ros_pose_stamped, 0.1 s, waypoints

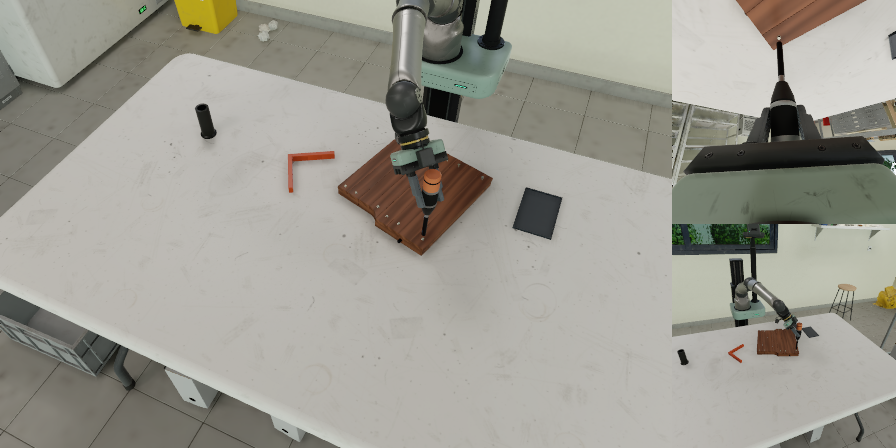R 821 223 939, 44 50 -75, -75 67 0, 36. Base. Camera 1634 403 1849, -56 -29 -77, -42 91 -3
pose: {position: {x: 0.8207, y: 0.2226, z: 0.9390}, orientation: {x: -0.382, y: 0.853, z: 0.145, w: 0.325}}
gripper: {position: 0.0363}
base: {forward: 0.0000, left: 0.0000, turn_left: 0.000}

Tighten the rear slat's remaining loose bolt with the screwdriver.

pose: {position: {x: 0.7951, y: 0.2318, z: 0.9428}, orientation: {x: -0.387, y: 0.851, z: 0.148, w: 0.323}}
gripper: {position: 0.0264}
